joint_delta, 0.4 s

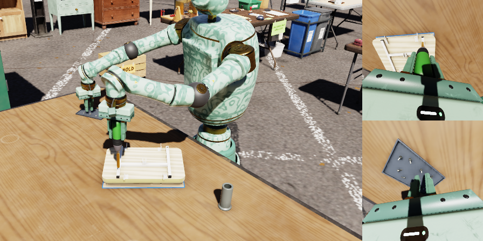R joints 69 33 -69 66 93 -104 147, 584 -292 34, 1 -11 -99, 99 10 -1, 14. L joints 82 28 -47 55 109 -138 -61, 631 310 212, -1 0 -100, 76 -64 0, 33. Torso joints 293. Base. Camera 963 1350 849, -43 -77 -47, -89 46 6

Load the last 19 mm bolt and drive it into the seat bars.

R500500500501500500500500 L500494504484482511480490 B500500500
